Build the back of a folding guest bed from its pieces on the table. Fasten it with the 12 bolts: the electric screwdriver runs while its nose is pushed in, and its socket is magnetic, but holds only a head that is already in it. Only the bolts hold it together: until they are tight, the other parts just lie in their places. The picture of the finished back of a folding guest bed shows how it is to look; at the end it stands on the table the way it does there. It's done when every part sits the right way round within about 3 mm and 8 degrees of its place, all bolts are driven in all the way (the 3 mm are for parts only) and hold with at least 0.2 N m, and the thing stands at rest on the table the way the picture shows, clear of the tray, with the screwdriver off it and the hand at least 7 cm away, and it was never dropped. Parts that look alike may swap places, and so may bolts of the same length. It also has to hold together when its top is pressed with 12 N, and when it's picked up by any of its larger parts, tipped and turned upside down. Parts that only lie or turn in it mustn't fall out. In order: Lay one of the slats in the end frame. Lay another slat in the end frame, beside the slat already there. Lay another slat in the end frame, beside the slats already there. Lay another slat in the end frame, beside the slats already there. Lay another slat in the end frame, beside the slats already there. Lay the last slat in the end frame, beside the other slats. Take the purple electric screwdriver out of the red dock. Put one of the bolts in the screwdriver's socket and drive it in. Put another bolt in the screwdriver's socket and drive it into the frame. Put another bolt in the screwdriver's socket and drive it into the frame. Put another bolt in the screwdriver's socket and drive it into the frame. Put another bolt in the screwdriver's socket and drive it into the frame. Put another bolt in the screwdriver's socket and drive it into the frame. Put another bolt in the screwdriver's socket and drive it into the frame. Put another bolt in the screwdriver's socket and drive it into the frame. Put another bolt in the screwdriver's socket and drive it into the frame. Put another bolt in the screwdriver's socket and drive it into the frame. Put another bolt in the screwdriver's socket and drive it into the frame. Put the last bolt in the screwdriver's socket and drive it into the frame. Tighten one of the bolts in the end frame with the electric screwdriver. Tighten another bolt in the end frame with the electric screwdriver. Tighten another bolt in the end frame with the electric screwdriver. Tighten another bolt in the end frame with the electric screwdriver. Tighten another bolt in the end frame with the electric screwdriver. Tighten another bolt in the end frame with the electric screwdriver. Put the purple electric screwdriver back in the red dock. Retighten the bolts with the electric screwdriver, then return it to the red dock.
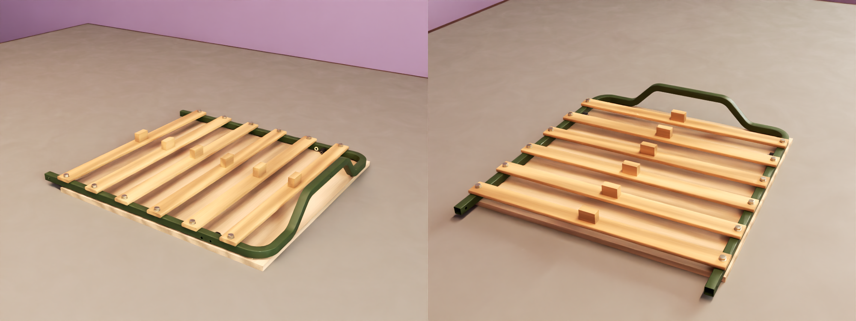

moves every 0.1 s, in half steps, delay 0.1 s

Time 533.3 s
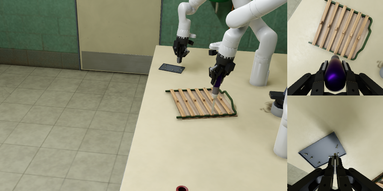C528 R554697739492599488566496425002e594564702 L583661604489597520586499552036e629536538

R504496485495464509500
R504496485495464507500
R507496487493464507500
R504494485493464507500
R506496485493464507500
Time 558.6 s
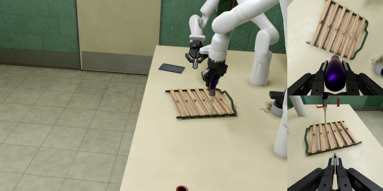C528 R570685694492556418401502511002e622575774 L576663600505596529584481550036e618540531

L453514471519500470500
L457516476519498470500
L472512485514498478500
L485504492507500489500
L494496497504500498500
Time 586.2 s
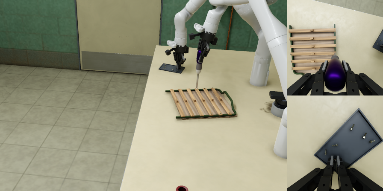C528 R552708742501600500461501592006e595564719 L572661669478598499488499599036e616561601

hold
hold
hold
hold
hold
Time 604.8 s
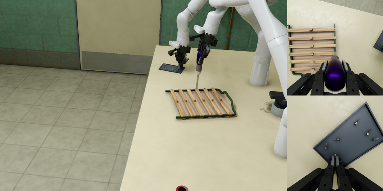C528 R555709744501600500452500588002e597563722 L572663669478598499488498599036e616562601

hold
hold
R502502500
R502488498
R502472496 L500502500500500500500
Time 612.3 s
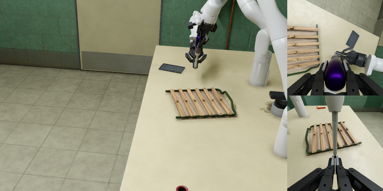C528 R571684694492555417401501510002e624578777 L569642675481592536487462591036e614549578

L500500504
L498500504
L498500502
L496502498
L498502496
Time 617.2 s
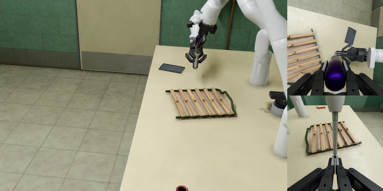C528 R571685694492555417401501510002e624578777 L569642676482590540510461592036e611549575

L500500500502532514500
L498500500501530512500
L500502502501530512500
L500502502503532512500
L500500502503532514500
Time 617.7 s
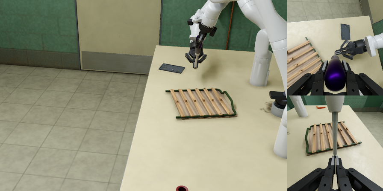C528 R571685694492555417401501510002e624578777 L569642676484587547541463583036e608548570

L500500502501532512500
L500500502501530512500
L500500502503530512500
L500500502503532512500
L500498500501532512500
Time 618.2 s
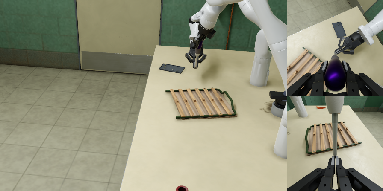C528 R571684694492555417401501510002e624578777 L569642676488585551565468569036e604549566

L500498500503532512500
L500498500503530512500
L500498500501522510500
L500498502500512504500
hold
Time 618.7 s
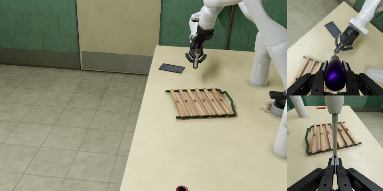C528 R571684694492555417401501510002e624578777 L569642676493583555584476548036e598551562

hold
hold
hold
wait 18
R500502500500500500514
R500502500500500500509
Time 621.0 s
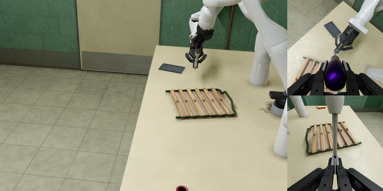C528 R571684694492555417401501510002e624578777 L569642676494583555585476546036e597552562

hold
hold
hold
hold
hold
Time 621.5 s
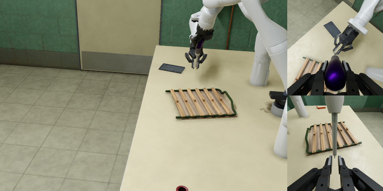C528 R571685694492555417401501510015e624578777 L569642676494583555585475546036e597552562

hold
hold
hold
hold
hold
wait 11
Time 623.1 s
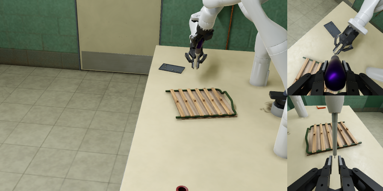C528 R571685694492555417401501510015e624578777 L569642676494583555585475546036e597552562

hold
hold
hold
hold
hold
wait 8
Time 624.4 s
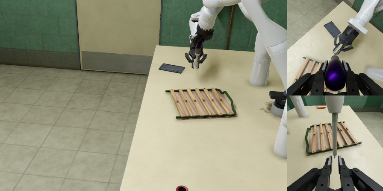C528 R571685694492555417401501510015e624578777 L569642676494583555585475546036e597552562

hold
hold
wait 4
R500496504 L500494498
R502490514 L499482492
R501484526502502498497 L498470480
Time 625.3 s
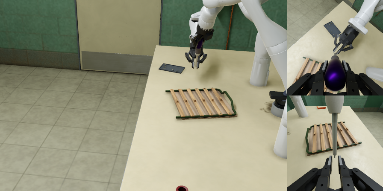C528 R571684694492555417401501510015e624578777 L569641676494583555585475546036e597552562

R498482534503508494500 L498470464498500500500
R494486535505514487500 L500486446492500501500
R491498527508518481500 L502502427488500501500
R486506518510522477500 L502516411486500502500
R486508516509526475500 L501522399486500502500
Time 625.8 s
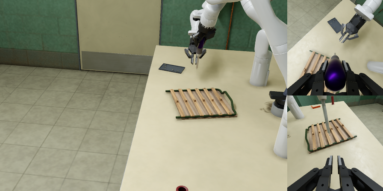C528 R569682702489560421403512522012e628572773 L569638662493586550585479548036e602547554

R486508518511526475500 L503522397484500502500e527482453
R486508518511526475500 L503522397484500502500
R484508518511526475500 L501524395484500500500
R484508520512526477500 L499524396484500500500
R484508518512524477500 L499522394482500502500
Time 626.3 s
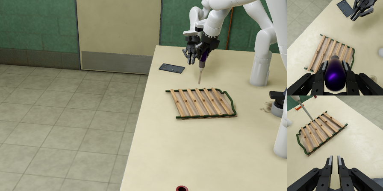C528 R565684708487570430417530546012e625565764 L570644634492592538586487550036e611542542

R484508522511526475500 L501522395482500502500
R484508520511526475500 L501522397484500502500
R486508520512526477500 L502524403484500500500
R486508516512524477500 L503524419486500502500
R486508520511526475500 L502530445490500501500
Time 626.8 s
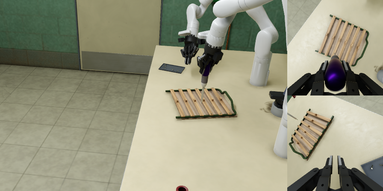C528 R561687713488579440439542567012e620560753 L570651608490597524586496551036e621538535

R486508518511526475500 L501534470
R486510518512528479500 L501532488
R484508516512528481500 L502524496
R486508520512530481500
R484506520510530483500 L500502500
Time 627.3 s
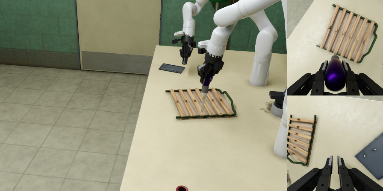C528 R557690719492587451468544584012e614558743 L570659602490597521586498551036e621539534

R486508520510532485500
R486508518512532485500
R484508518513532487500
R484508520513532489500
R486508520513534491500
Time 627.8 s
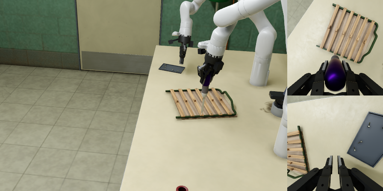C528 R554692724491592463501537593012e610557735 L570659602490597521586498551036e620539534

R484506518513534491500
R484508520513534491500
R484506520513534491500
R486506520513534491500
R488506517513532491500
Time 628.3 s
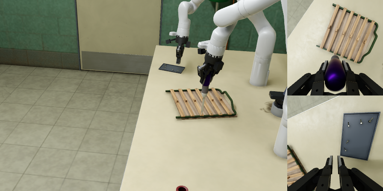C528 R550694730490597476534526591012e606556725 L570659602490597521586498551036e620539534

R488508517513532489500
R486508518513534489500e472512449
R484508520513534491500
R486508520513534491500
R484508520513534491500
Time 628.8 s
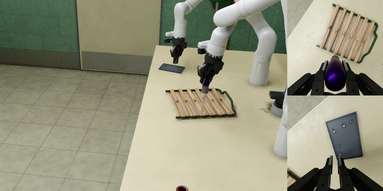C528 R547695735494599488560513579012e600559714 L570659602490597521586498551036e620539534

R488514515511530491500
R489522513509524491500
R495528509507516493500
R496530502504508498500
R498526502
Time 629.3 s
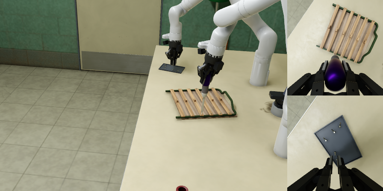C528 R544701739500600498579501562012e592566706 L570659602490597521586498551036e620539534

R500514500
R502504500 L500498500498500500500
hold
hold
hold
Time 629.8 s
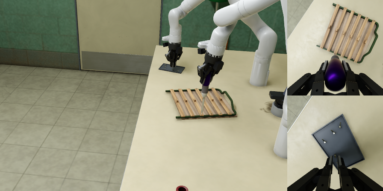C528 R544703739500600499579501561012e591567706 L570659602490597520586499551036e620539535

L502498500
hold
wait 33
R500504500
R500510500 L500500500
R500514500 L500502500
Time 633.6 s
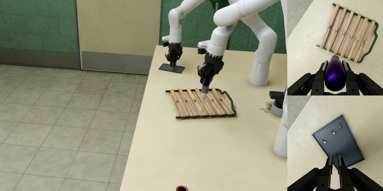C528 R544703739500600499579501561012e591567706 L570659602490597520586499551036e620539535

R500516500
R500516500 L500500500
R502516500
R500510502 L500500500
R500508502
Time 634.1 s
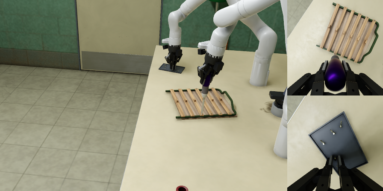C528 R544707739500600499579501561012e589570707 L570660602490597520586499551036e620539535

hold
L502498502
R498500500500500500496
L500498504
R500500500 L496498502
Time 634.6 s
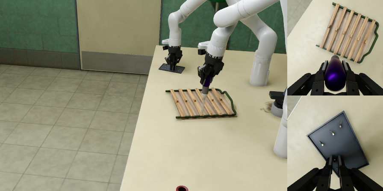C528 R544709739500600499579501561012e588570707 L571660602490597520586499551036e620539535

R500500498500500500504 L496498500
R502500502 L498498496
R507498509 L502498496
R509498513 L506500497
L506500501
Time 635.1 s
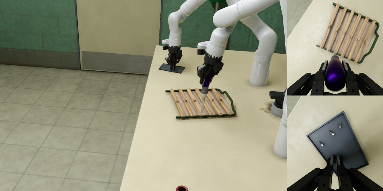C528 R544709739500600499579501562007e588570708 L570660602490597520586498551036e619539535

hold
L498500500
hold
hold
hold
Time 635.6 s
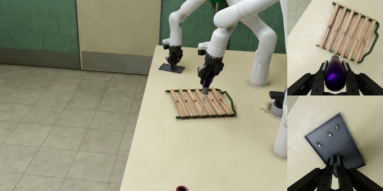C528 R545708741500600499579501561007e589570708 L571661602490597520586499551036e619539535

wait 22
R500500500500500500514
R500500500500500500505
L502500500
hold
R500496500 L502502500
R500482498
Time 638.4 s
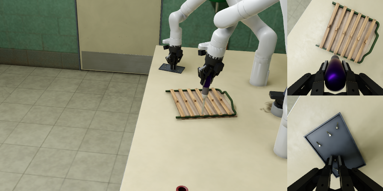C528 R545708741500600499579501561012e589570708 L571661602490597520586499551036e619539535

R500466496
R505454491
R511456489
R511478489500500500503
R509506491500500500503
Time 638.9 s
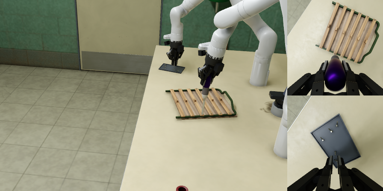C528 R546701740500600499579501561012e594564706 L571661602490597520586499551036e619539535

R506526495500500498503
R500526500500500500503
R502516502500500500495
hold
hold
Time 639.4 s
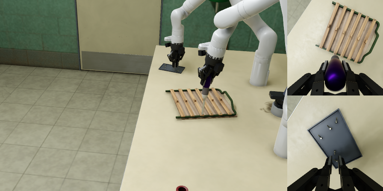C528 R548703738500600499579501561015e592566706 L571661602490597520586499551036e619539535

R500500500
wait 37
R500502500
R500508498 L498500498
R502518498 L494500497
R502520498 L496500498
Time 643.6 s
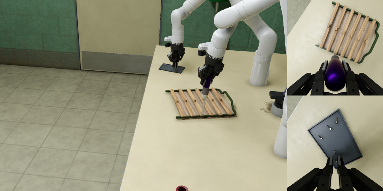C528 R547704738500600499579501561009e592566706 L571661602490597520586499551036e619539535

R502516500 L502500502
R500512500 L502498500
R500512500 L500498496
R500510500 L498498498
R500508500 L498500502
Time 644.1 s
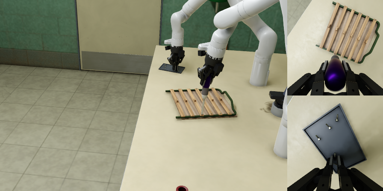C528 R548708738500600499579501561009e590568707 L570661601490597520586498551036e619539535

L500500502
R502506500500500500495 L504498496
R502506500500500500495 L504498496
R502506500500500500495 L500500500
hold
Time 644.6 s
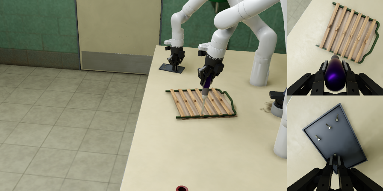C528 R548709738499600499579501561009e590568707 L571661601489597521586498551036e620539535

hold
L500500500
hold
hold
hold
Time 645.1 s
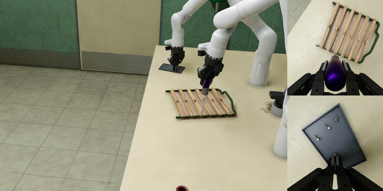C528 R548709738499600499579501561002e590568707 L571661601490597520586498551036e619539535

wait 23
L502504500
L502506498
L502508498
L502510498
L502510498
hold
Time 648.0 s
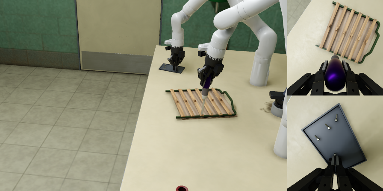C528 R548709738499600499579501561002e590568707 L571662601490597520586498551036e619539535

L502508498
hold
hold
hold
hold
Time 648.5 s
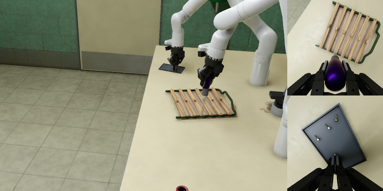C528 R548709738499600499579501561002e590568707 L571662601489597520586499551036e619539535

hold
hold
hold
hold
hold
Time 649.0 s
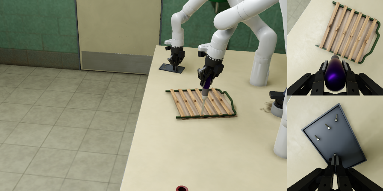C528 R548709738499600499579501561002e590568707 L571662601489597520586499551036e619539535

hold
hold
L500502498
L500500500
L498496500
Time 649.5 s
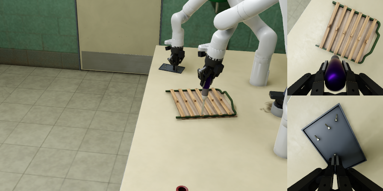C528 R548709738499600499579501561002e590568707 L571662601490597520586498551036e619539535

hold
hold
hold
hold
hold
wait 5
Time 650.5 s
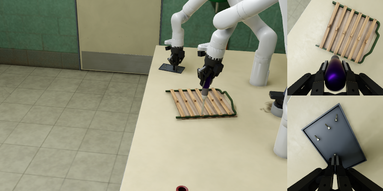C528 R548709738499600499579501561002e590568707 L570662601490597520586498551036e618539535

hold
hold
hold
hold
hold
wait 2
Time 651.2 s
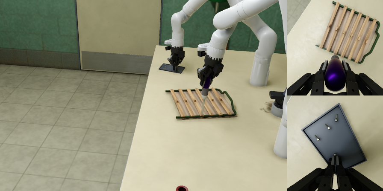C528 R548709738499600499579501561002e590568707 L570662601490597520586498551036e618539535

hold
hold
hold
hold
hold
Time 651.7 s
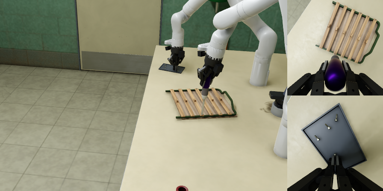C528 R548709738499600499579501561002e590568707 L570662601490597520586498551036e618539535

hold
hold
hold
hold
hold
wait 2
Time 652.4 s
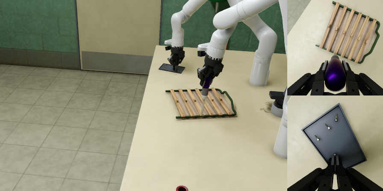C528 R548709738499600499579501561002e590568707 L570662601490597520586498551036e618539535

hold
hold
hold
hold
hold
hold
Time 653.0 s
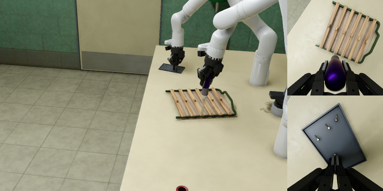C528 R548709738499600499579501561002e590568707 L570662601490597520586498551036e618539535

hold
R500502496
R500490496
R500474496500498500500
R500456498498494502500
R501452494496488502500
